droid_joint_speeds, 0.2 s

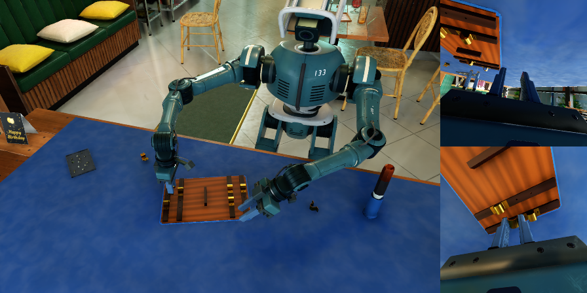R joints 85 44 -84 61 -94 90 -82, 580 -361 822, 0 0 -100, 99 17 0, 19. L joints 79 7 -76 52 -83 52 147, 639 -84 855, 25 -67 -70, 94 35 0, 30. Torso joints 271. Base. Camera 1258 72 1663, -72 -26 -64, -32 95 -3

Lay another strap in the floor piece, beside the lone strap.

[-0.01, -0.45, -0.02, -0.45, -0.02, -0.04, -0.65, 0.86, 0.00, 0.00, 0.00, 0.00, 0.00, 0.00, 0.00, 0.73, 0.000, 0.000, 0.000, 0.00]
